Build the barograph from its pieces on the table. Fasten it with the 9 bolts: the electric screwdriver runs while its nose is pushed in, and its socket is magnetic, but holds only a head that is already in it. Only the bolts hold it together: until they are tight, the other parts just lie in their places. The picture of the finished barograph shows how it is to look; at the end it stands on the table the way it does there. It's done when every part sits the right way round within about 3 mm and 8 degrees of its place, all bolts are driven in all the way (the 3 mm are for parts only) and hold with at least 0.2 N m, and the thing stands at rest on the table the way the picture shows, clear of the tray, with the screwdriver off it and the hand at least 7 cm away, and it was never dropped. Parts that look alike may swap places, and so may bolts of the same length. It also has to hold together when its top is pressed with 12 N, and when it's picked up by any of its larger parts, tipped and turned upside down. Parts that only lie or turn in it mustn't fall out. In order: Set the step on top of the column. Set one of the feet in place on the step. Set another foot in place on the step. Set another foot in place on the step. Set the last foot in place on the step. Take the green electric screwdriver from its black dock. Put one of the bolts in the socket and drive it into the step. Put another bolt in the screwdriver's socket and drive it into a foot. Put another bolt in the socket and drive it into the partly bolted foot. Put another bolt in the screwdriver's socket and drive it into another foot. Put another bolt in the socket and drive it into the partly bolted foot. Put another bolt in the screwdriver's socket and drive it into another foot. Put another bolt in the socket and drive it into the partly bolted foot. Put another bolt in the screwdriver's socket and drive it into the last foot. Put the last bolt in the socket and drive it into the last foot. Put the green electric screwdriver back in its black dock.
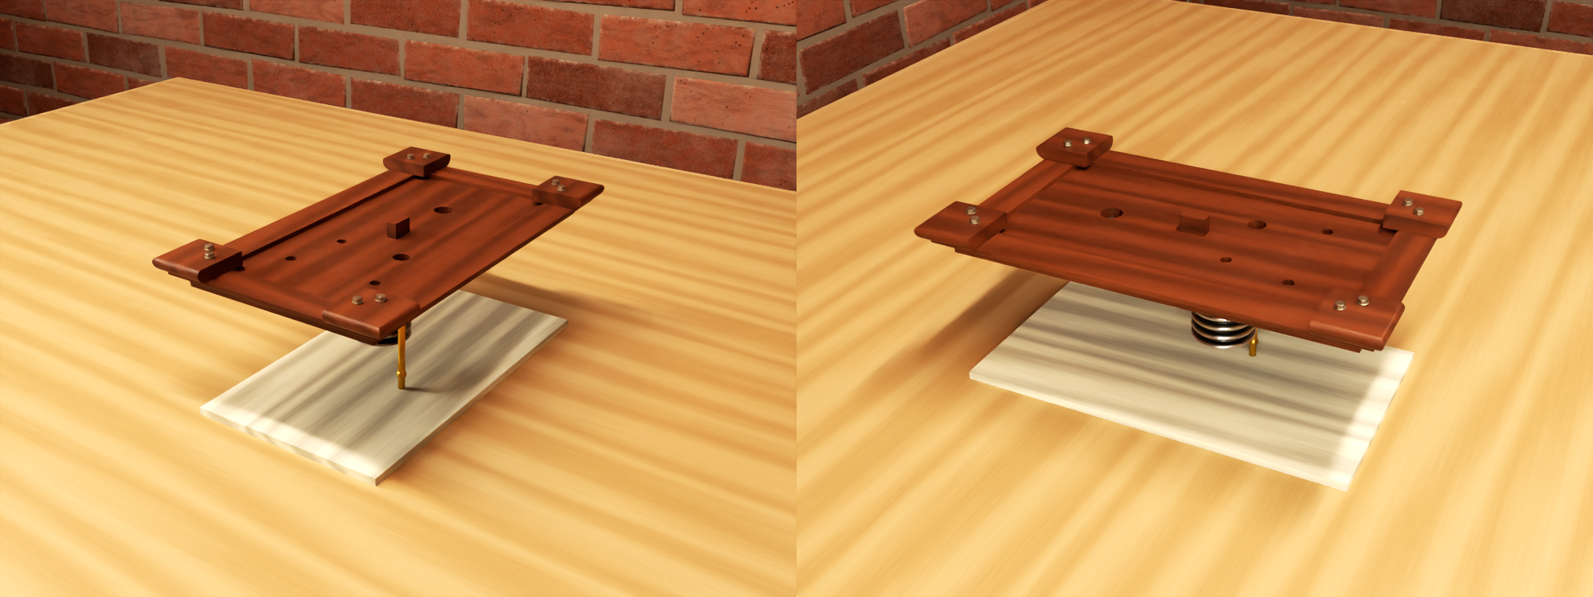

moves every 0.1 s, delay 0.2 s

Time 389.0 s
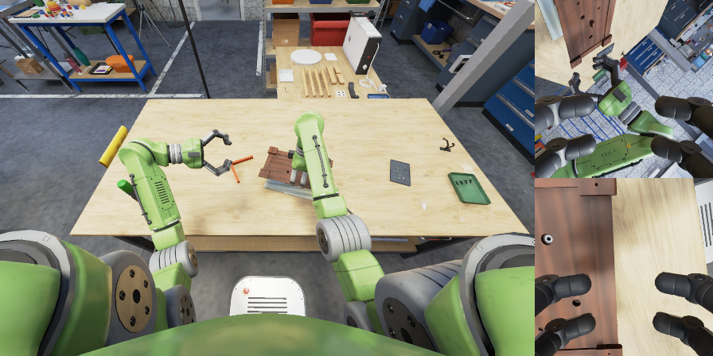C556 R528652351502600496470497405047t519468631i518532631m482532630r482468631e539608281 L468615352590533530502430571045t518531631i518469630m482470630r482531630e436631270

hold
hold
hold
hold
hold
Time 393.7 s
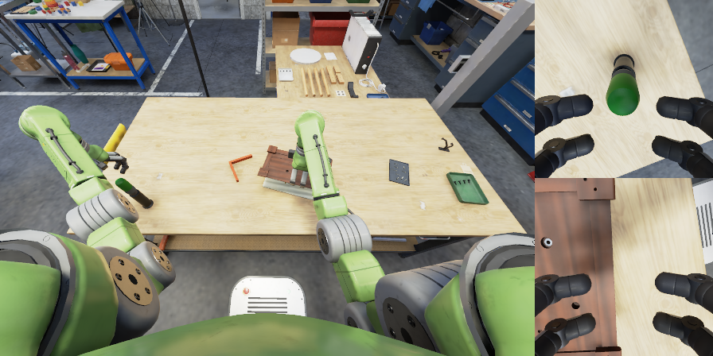C557 R530651351503600496470497405047t519468631i518532631m482532630r482468631e542607279 L357643345501600501449502414047t518532630i518469630m482468630r482532630e408598289

hold
L501500499t500500501i500501500m500501500r500499500
L502506499i500500501
L502514498i500501500r500500501
L503528498t500497500i500505499m500505499r500495499
L503538498t500493497i500512495m500512496r500489496
L503540498t500489495i500517493m500517493r500483493
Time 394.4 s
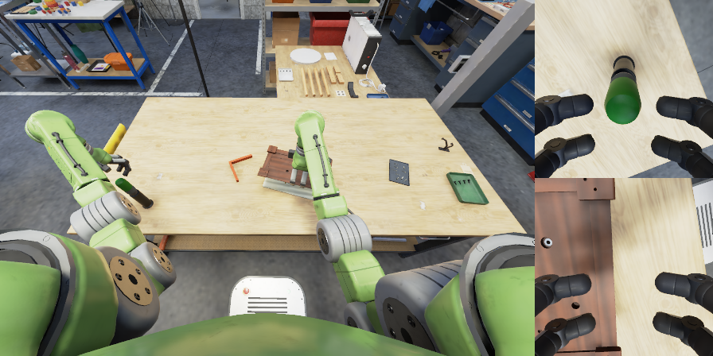C557 R530651351503600496470497405047t519468631i518532631m482532630r482468631e542607279 L357650345502600501449502414045t518531631i518470630m482470630r482530631e408602288

L502537499t500502500i500496501m500497501r500504501
L502531499i500490504m500491504r500509504
L502524499i500487505
L502514499501500501500t500502501i500495502
L501506499i500499500
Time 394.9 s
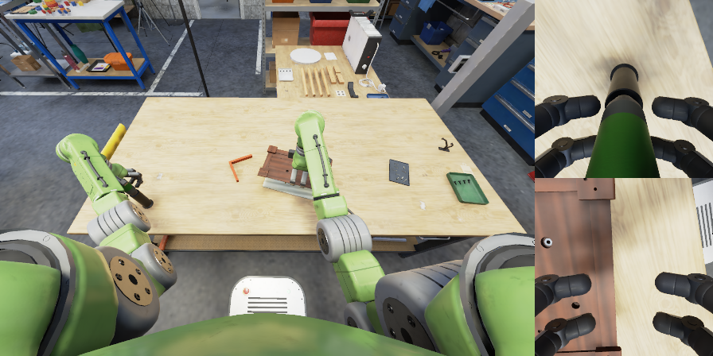C557 R530651351503600496470497405047t519468631i518532631m482532630r482468631e542607279 L358669345502600501449502414043t518530630i518471630m482472630r482529630e410611287

hold
hold
Lt500494500i500503500m500503500r500496500
Li500505500m500505500r500495500
Lt500495500i500505500m500505500r500495500
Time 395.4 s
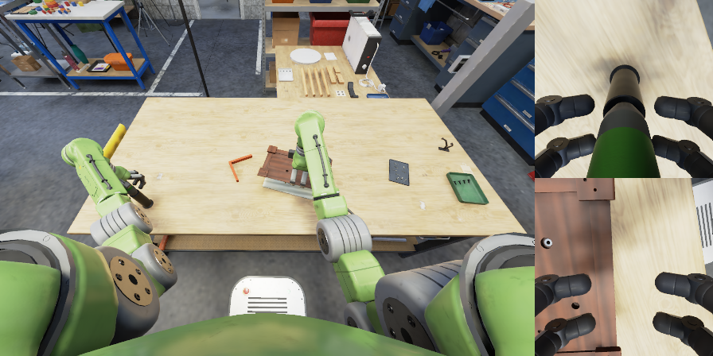C557 R530651351503600496470497405047t519468631i518532631m482532630r482468631e542607279 L357671345501600502449502414040t518527631i518471631m482472631r482528631e410612287

Li500505500m500505500r500495500
Lt500498500i500505500m500505500r500495500
Li500505500m500505500r500495500
Lt500498500i500505500m500505500r500495500
Lt500497500i500505500m500505500r500495500
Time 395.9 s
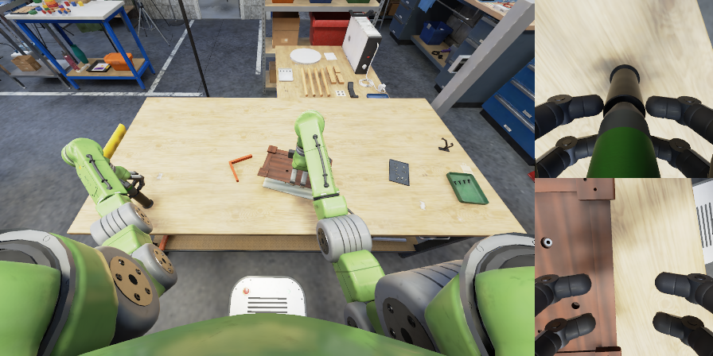C557 R530651351503600496470497405047t519468631i518532631m482532630r482468631e542607279 L357670345501600502449502414029t518523631i518478630m482479630r482521631e410612287

Lt500496500i500505500m500505500r500495500
Lt500496500i500505500m500505500r500495500
Lt500496500i500505500m500505500r500495500
Lt500496500i500499500m500500499r500500499
Lt500496500i500499500m500499500
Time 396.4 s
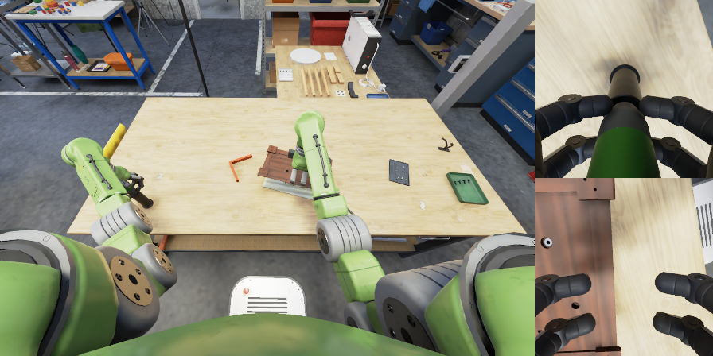C557 R530651351503600496470497405047t519468631i518532631m482532630r482468631e542607279 L357670345501600502449502414018t518518631i518484631m482485631r482515631e410612287

Lt500497497i500508496m500508496r500492496
Lt500491493i500519489m500519489r500481490
Lt500485489i500527482m500527482r500474483
Lt500484490i500526482m500525482r500475482
Lm500524483
Li500525482
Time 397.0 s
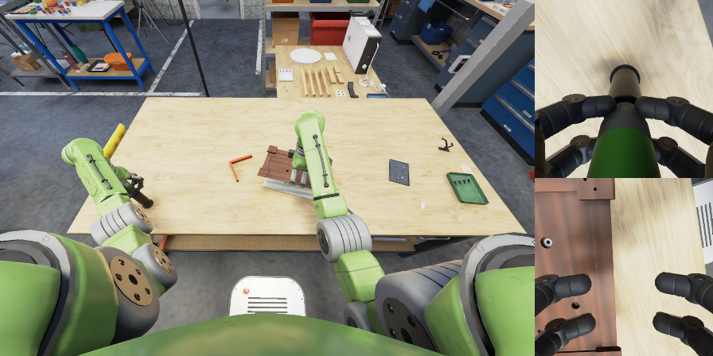C557 R530651351503600496470497405047t519468631i518532631m482532630r482468631e542607279 L358671345501600502449502414012t519515629i518487630m482488629r482513630e410612287

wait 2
Lr500475482
L501498498
L501495498
L501488498m500524482
L501479498
L501467499
L502460500
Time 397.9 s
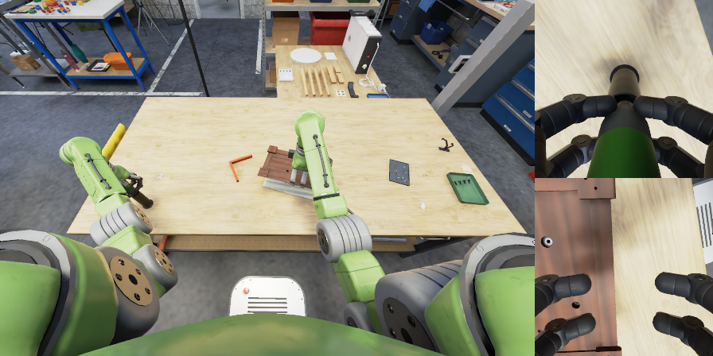C557 R530651350503600496470497405047t519468631i518532631m482532630r482468631e542607279 L358665344501600502449502414011t519514630i518487630m482489630r482513630e411611286

L502457500
L501457500
L500457500
L500459500e495479506
L500466499
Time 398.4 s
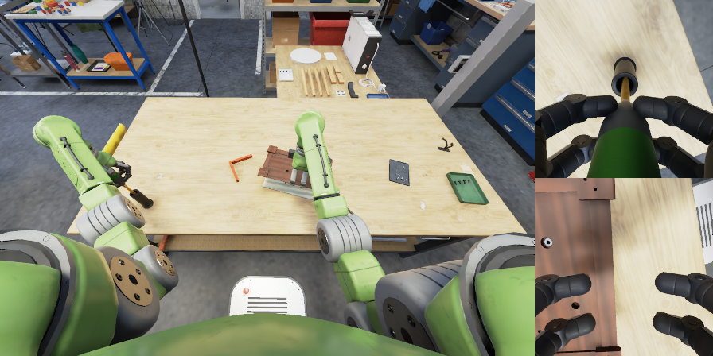C557 R530651350503600496470497405047t519468631i518532631m482532630r482468631e542607279 L358643344501600502449502414011t519514630i518487630m482489630r482513630e410600288

L500474499
L501484499e499484502
L501491499
hold
hold
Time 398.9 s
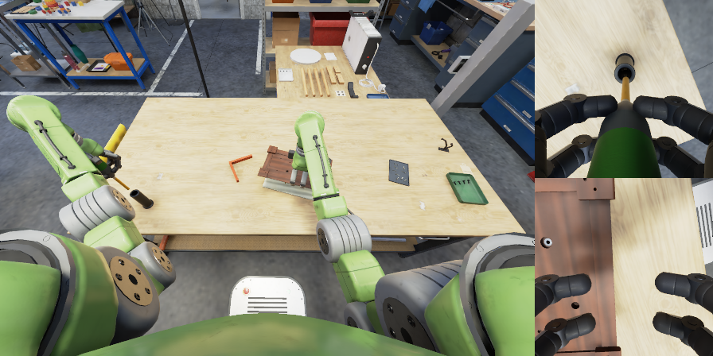C557 R530652350503600496470497405047t519468631i518532631m482532630r482468631e542608279 L358635345501600502449502414011t519514630i518487630m482489630r482512630e408594289

L502497499
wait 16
L501497498
L501491498
L501484498
L501479499e500480502
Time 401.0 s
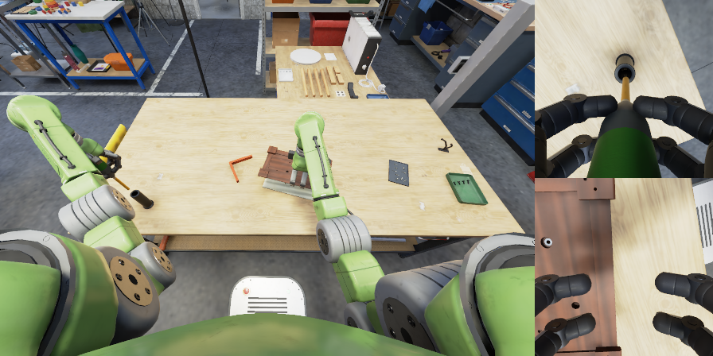C557 R530652350503600496470497405047t519468631i518532631m482532630r482468631e542608279 L358635344501600502449502414011t519514630i518487630m482489630r482512630e409593289

L502478499
L502483499
hold
hold
hold
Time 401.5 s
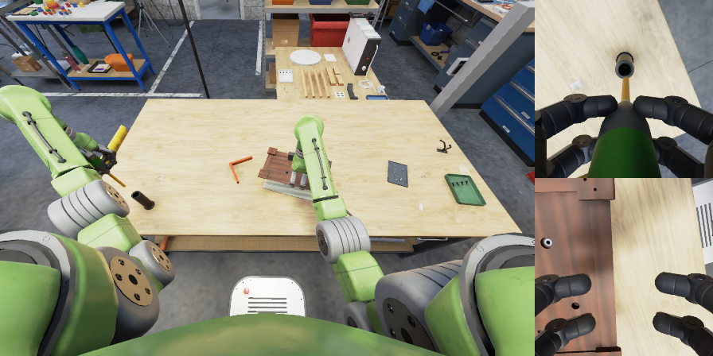C557 R530654351503600496470497405047t519468631i518532631m482532630r482468631e542609279 L358628344501600502449502414011t519514630i518487630m482489630r482512630e408588289

hold
B500497502
L502497498 B499490507
B497481514
B496472520
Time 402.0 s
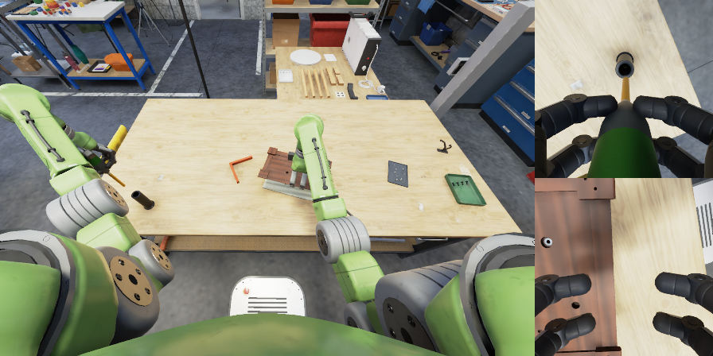C557 R531654350503600496470497405047t519468631i518532631m482532630r482468631e543609278 L358629344501600502449502414011t519514630i518487630m482489630r482512630e410588288

B495463526
B494455532
L503497498 B494448538
B494442542
B494438545
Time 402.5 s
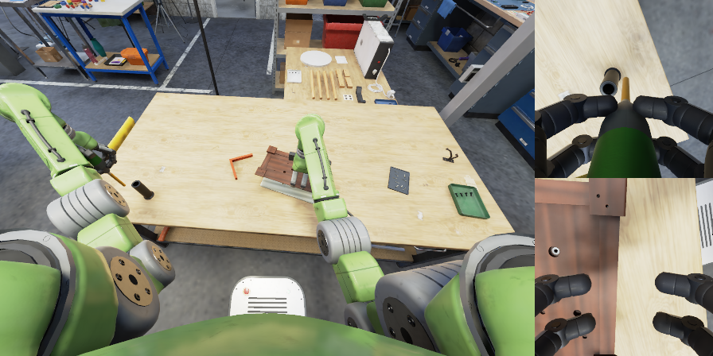C557 R531654351503600496470497405047t519468631i518532631m482532630r482468631e543609279 L359628344501600502449502414011t519514630i518487630m482489630r482512630e409588289

B493435547
B493433548
B493432549
B493433549
B493436547
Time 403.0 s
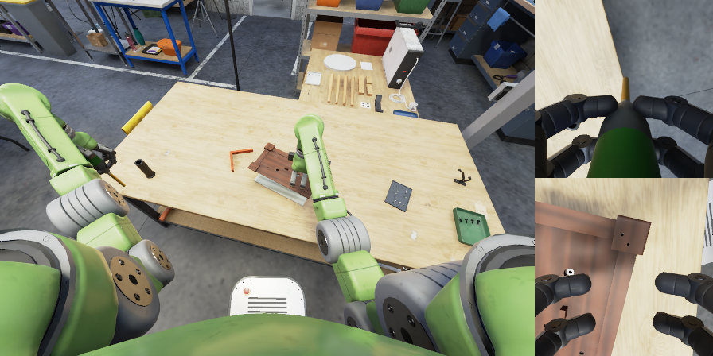C557 R530654351503600496470497405047t519468631i518532631m482532630r482468631e545609279 L358628345501600502449502414010t519514630i518487630m482489630r482512630e411588287

B494439544
B494444540
B494450536
B495457531
B496465526
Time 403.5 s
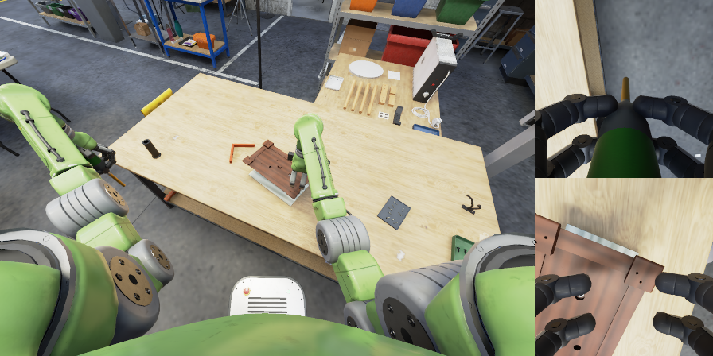C557 R529654351502600496470497405047t519468631i518532631m482532630r482468631e543609279 L357628345501600502449502414010t519514630i518487630m482489630r482512630e409588288

B497474519
B498483512
B499492506
hold
hold
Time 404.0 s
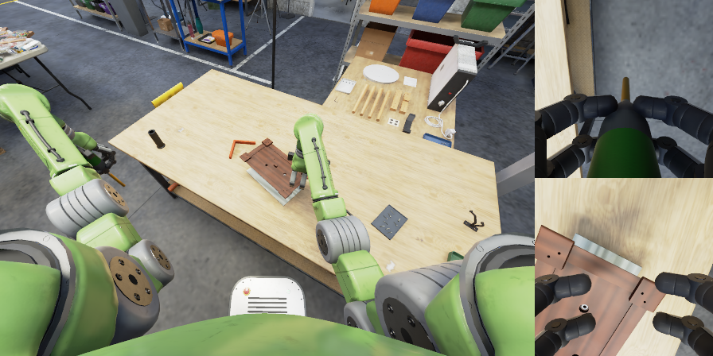C557 R529654351502600496470497405047t519468631i518532631m482532630r482468631e541609279 L357628345501600502449502414010t519514630i518487630m482489630r482512630e407588289

hold
hold
hold
hold
hold
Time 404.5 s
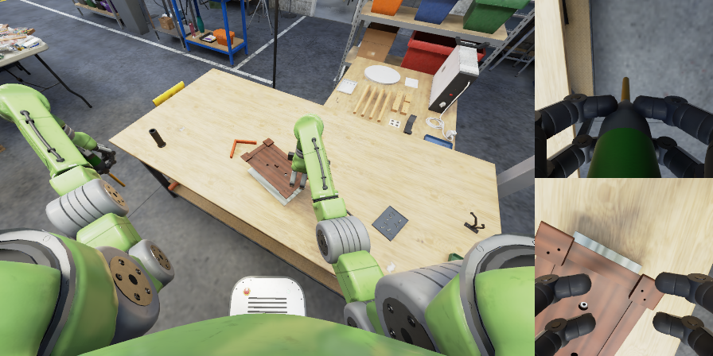C557 R530654350503600496470497405047t519468631i518532631m482532630r482468631e542609279 L358628344501600502449502414010t519514630i518487630m482489630r482512630e409588289

hold
hold
hold
hold
hold
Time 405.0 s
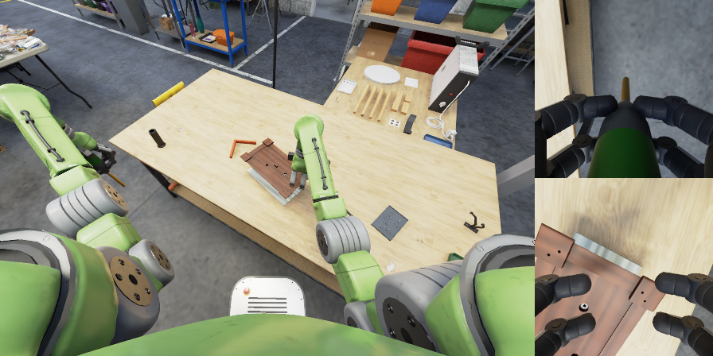C557 R530654350503600496470497405047t519468631i518532631m482532630r482468631e542609279 L358629344501600502449502414010t519514630i518487630m482489630r482512630e408588289

hold
hold
hold
hold
hold
hold
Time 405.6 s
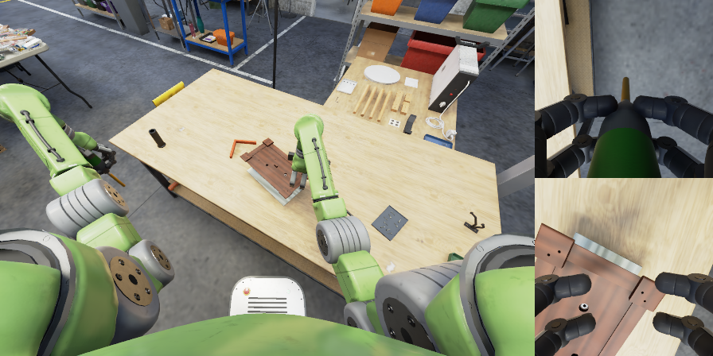C557 R530654350503600496470497405047t519468631i518532631m482532630r482468631e542609279 L358628344501600502449502414010t519514630i518487630m482489630r482512630e408588289

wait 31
R502500499500501500500 L503498499
R504500499500502500500 L504498501
R509502501501507500500t500501500i500498499m500498499r500502499 L510497506500501500500
R515504503501515500500t500503499i500494498m500494498r500506498 L519496512500503500500
R524507504501523499500t500506499i500489497m500490497r500511497 L529495519500504500500
R533509506502531499500t500512496i500484494m500484494r500517494 L540495526500506500500
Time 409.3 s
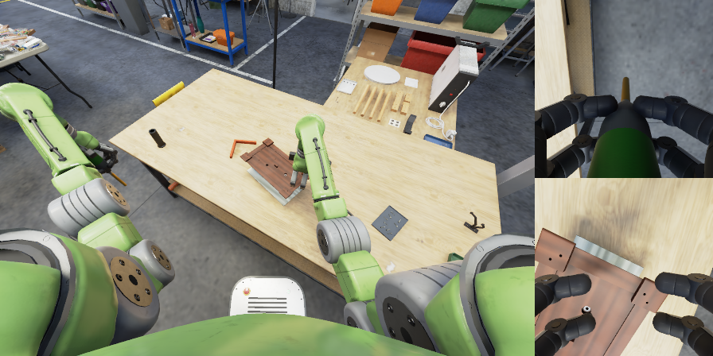C557 R532655351502600496462498407046t519469631i518531630m482531630r482469630e543609279 L361628347501600502448502415010t519514630i518487630m482489630r482512630e411587290

R539511507503537499500t500500501i500503502m500503502r500498502 L547495530500507500500
R541512506503540499500 L549494530500507500500
R540512505503541500500t500495502i500508504m500508504r500492504 L549495528500507500500
R539512505503541500500r500497501 L548495526501507500500
R538511504502541499500t500501500i500499500m500499500r500501500 L548494524501507499500
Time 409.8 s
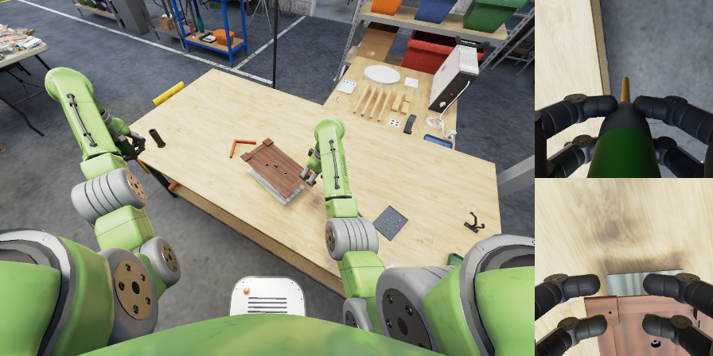C557 R551661355502600498414501450038t519472631i518527630m482527630r482474630e549610279 L383627362501600501438502421010t519514630i518487630m482489630r482512630e421585297

R538512501502540499500m500499500r500501500 L548495522500507499500
R538512500503540500500t500502500i500498500m500498500r500502500 L548495521500507500500
R537512499503541500500 L548495519501507500500
R537512497502541500500i500498499m500498499r500502499 L549495516501507499500
R536511496503540501500t500505498i500491496m500492497r500509496 L549495514500507499500e520498512
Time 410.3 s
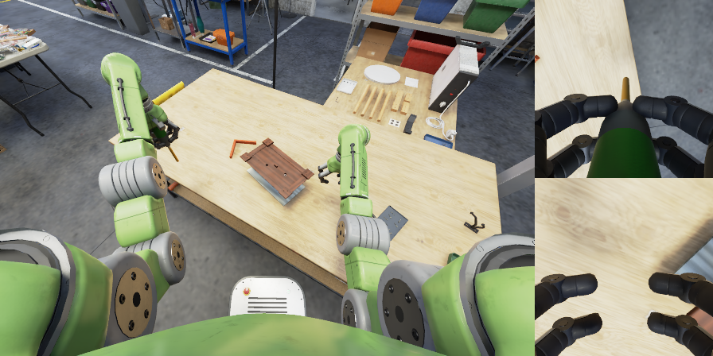C557 R572668357501600501403501526036t519474631i518526631m482526630r482474631e556610280 L410625375501600501428502430010t519514629i518487630m482489630r482512630e433582303

R535511495503540501500t500510496i500485493m500485494r500516493 L548495513500508500500
R535512494502541501500t500515493i500478489m500478489r500522489 L547495511501507500500
R534512494502541501500t500510497i500487495m500486495r500513495 L547494510501507499500
R533513492502541501500t500494504i500511506m500510506r500489506 L547496508500507499500
R534512491502541501500t500491506i500515509m500513508r500486508 L547496506500507500500
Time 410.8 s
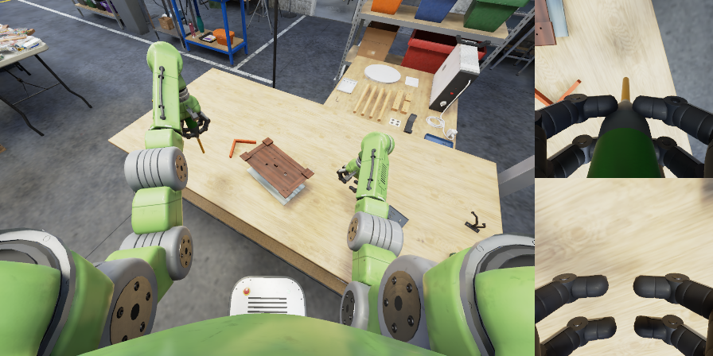C557 R593675355501600504457497590001t519488625i518506621m482507622r482493622e563610281 L439622384502600501419502442010t519514629i518487630m482490630r482512630e444579308

R533512490503540502500r500488506 L546496503500507500500
R532512488503540502500t500499501i500503502m500504502r500496502 L545495501501507499500
R532511487502541502500m500501501 L545496499501507499500
R531511487502541502500t500502500m500499500r500501500 L546495497500508500500
R530511486502541502500i500499500 L546495495500508500500e522498503
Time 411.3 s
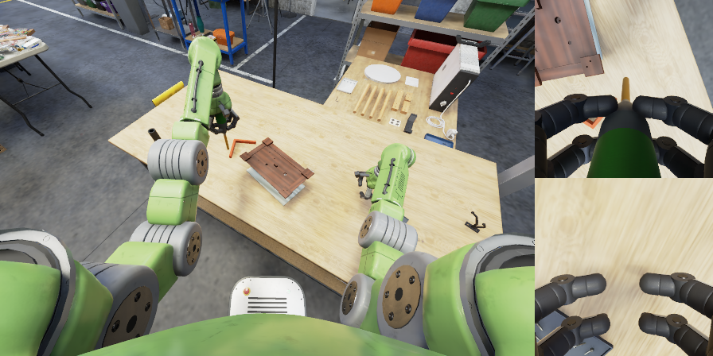C557 R610682350501600506526494596024t519480631i518520630m482520630r482480630e570610280 L462621386502600501412502452010t519514629i518487630m482490630r482512630e456576310

R530511485502541503500t500502500 L545495494500507499500
R529512483502540503500t500505498i500493497m500493497r500507497 L544495491500507499500
R529511482502540503500t500509495i500486493m500486493r500514493 L545494489501507499500
R527511480502539503500t500514492i500480488m500479488r500520488 L545495486500507499500
R524508482502535503500t500509496i500488494m500488494r500512494 L544495485500507500500e523501498
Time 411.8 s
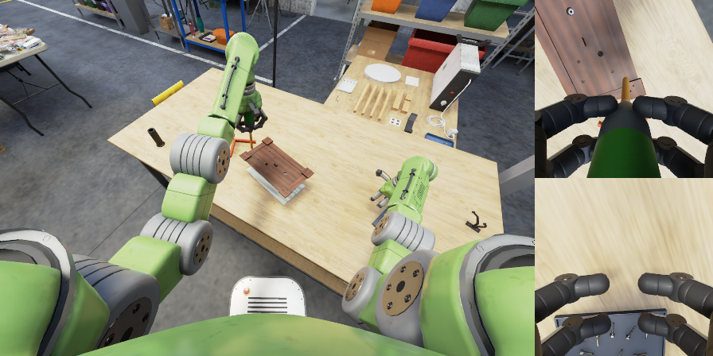C557 R627688342500600509587495549015t519484629i518516629m482516629r482484629e578609278 L487619383502600501406502465010t519514629i518487630m482490630r482512630e468574310

R519508484501529503500t500493505i500509507m500509507r500491507 L544495484500507500500
R513507489501521502500t500492505 L544496482500507499500
R507507493501512500500 L543494481500507499500e522498494
R503508496500505500500e504499502 L542496478500507500500
R500506498 L543495476500507500500
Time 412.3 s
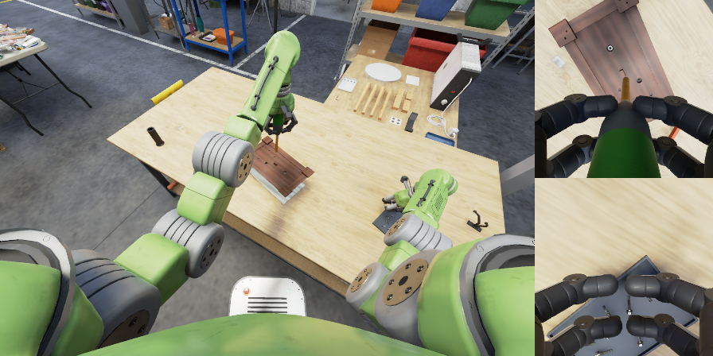C557 R637692334500599511600500496011t519485630i518513630m482513630r482487630e583609276 L512615375502600500402502478010t519513629i518487630m482490630r482512630e480572307

R499503499m500501500 L543494474500508499500
L543496472500508499500
L542496472500507499500
L540496471500506499500
L535496473500506500500
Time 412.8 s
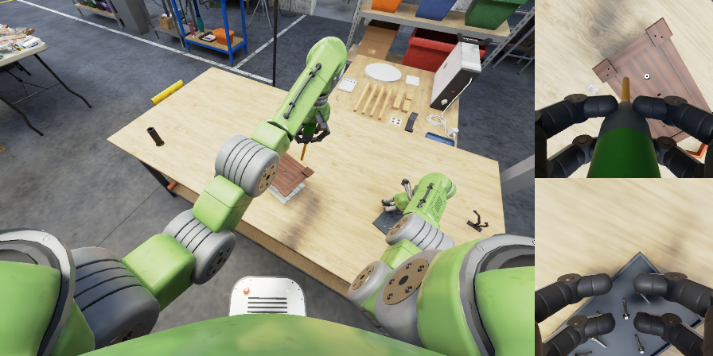C557 R638695334500599511600500494015t519484630i518515630m482516631r482485631e583608277 L539613360502600500400502494010t519513629i518487630m482490630r482512630e492569301

L527496477500505500500
L518496484500503499500
L508497491
L502498496
hold
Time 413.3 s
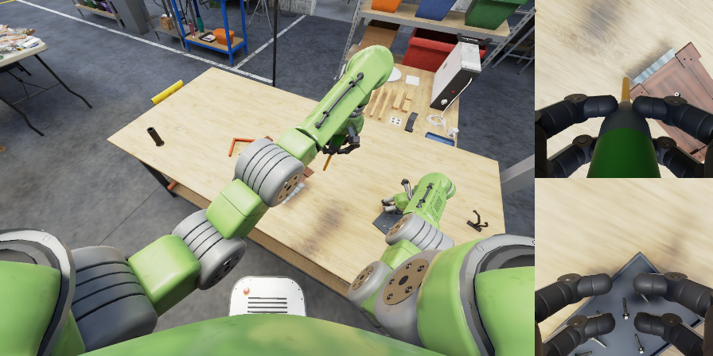C557 R638695334500599511600500494015t519484630i518515630m482516631r482485631e583608277 L553612351502600500400502501010t519513629i518487630m482490630r482512630e499567297

hold
hold
hold
hold
L498498498
hold
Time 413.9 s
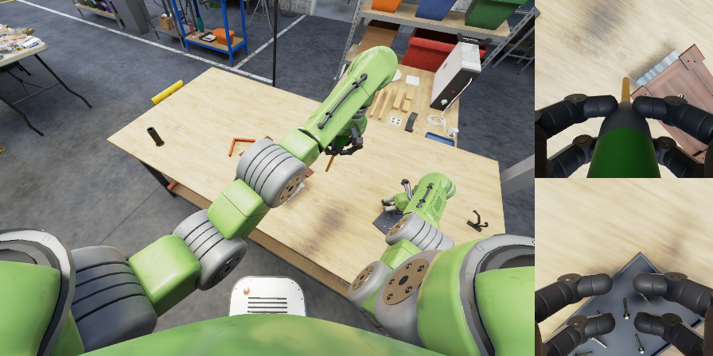C557 R638695334500599511600500494015t519484630i518515630m482516631r482485631e583608277 L553613350503600500400503501010t519513629i518488630m482490630r482512630e499567296

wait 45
Rt500501500m500499500
R500500499500502499500
R500501499500504499500t500501500i500499500m500498500r500501500e500505501
R500503499501508500500t500502500i500497499m500497499r500503499
R501506499501512500500t500504498i500494497m500494497r500506497e500510501
R501507499500510499500t500500501i500500501m500501500r500501500
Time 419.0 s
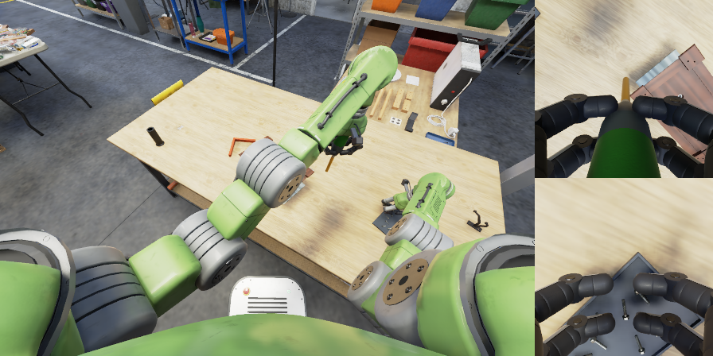C557 R638695334501599511599500489013t519485630i518515630m482514631r482485631e583609277 L553612350503600500400503501010t519513629i518488630m482490630r482512630e499566296

R500507499500506499500i500502501m500502501r500499501
R500504499
R499503498
R499502498500500500500
Rr500499500
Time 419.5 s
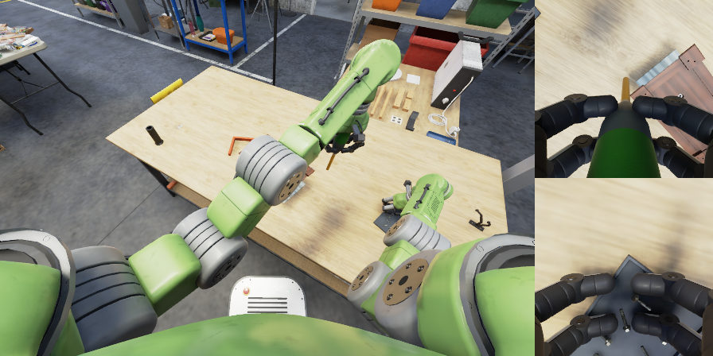C557 R639696334504599511597499477012t519486630i518514630m482514630r482487630e583610277 L553610350503600500400503501010t519513629i518488630m482490630r482512630e499565296

Rt499500500
Rt499502500i500499500m500499500r500501500
Rt500505500i500495500m500496500r500504500
Rm500496501r500504501
Rt500504501i500495500m500496501r500504501
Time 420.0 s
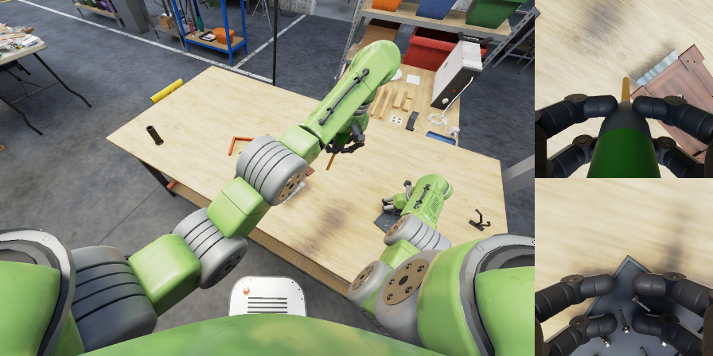C557 R639697334504599511597499477010t518487630i518514630m482513630r482487630e583610277 L553610350503600500400503501010t519513629i518488630m482490630r482512630e500565297

Rt500503501i500495500m500496501r500504501
Rt500503500i500495500m500496500r500504500
Rt500504500i500496500m500496500r500504500
Rt500500499i500498498m500498499r500502499
R498498499t500502498i500495496m500496497r500504497
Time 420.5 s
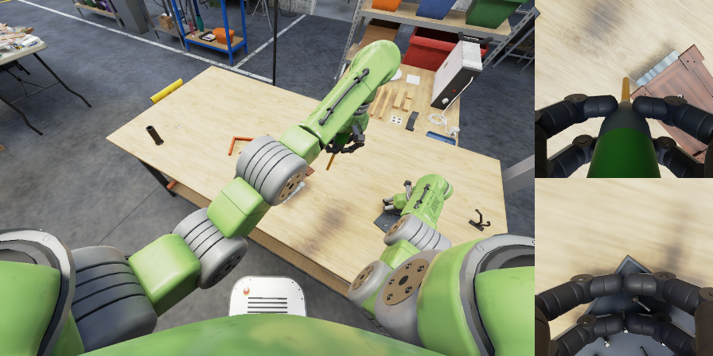C557 R639697334504599511597499477000t518494631i518507631m482507630r482493630e583610278 L553610350503600500400503501010t519513629i518488630m482490630r482512630e500565297

R498492498
R499486499m500495497r500505497e498501498
R499484499t500503498i500495497m500494497r500506497
R498488499i500494497
hold
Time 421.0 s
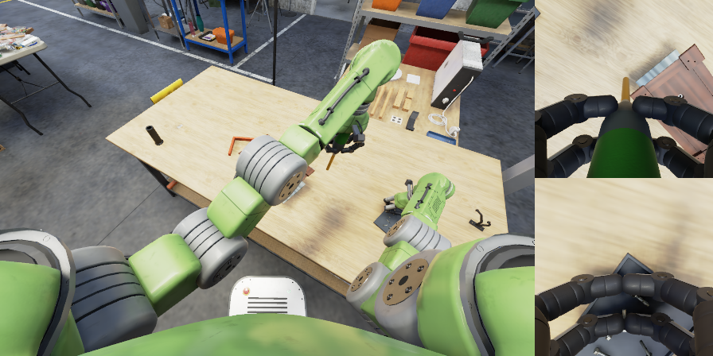C557 R639692334503599511597499477000t518493630i518506630m482507630r482493630e582609276 L553609350503600499400503501010t519513629i518488630m482490630r482512630e499564296

R499498499m500494496r500506496
hold
hold
hold
hold
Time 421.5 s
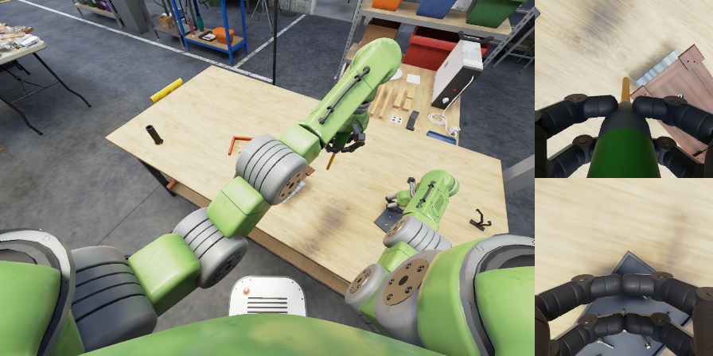C557 R639690334503599511597499477000t518494630i518505630m482507630r482493630e582608276 L553609350503600500400503501010t519513629i518488630m482490630r482512630e499564296

hold
hold
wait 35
L498499498500502500500
R498498499500498500500 L498500498501505500500
R495497500501494501500 L499504497501511500500
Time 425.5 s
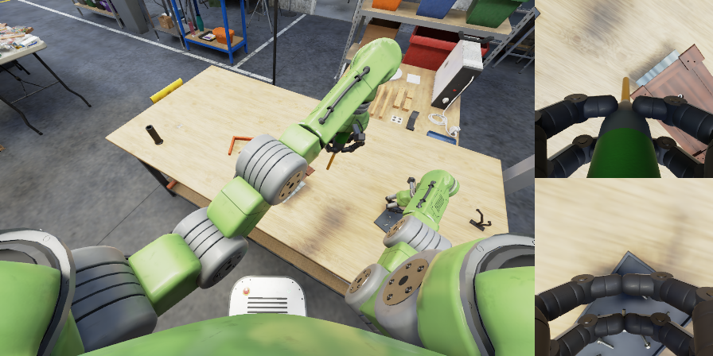C557 R639690334503599511597499477000t518494630i518505630m482507630r482493630e582608276 L553609350503600499400503502010t519513629i518488630m482490630r482512630e499564296

R491496500503488502500e499504498 L499509497500519500500
R486494500505480503500 L499513497500521500500
R480492502507472504500 L498515497500517500500
R476490503509467504500 L498514497500511500500
R474489502511464503500 L498511498500505500500
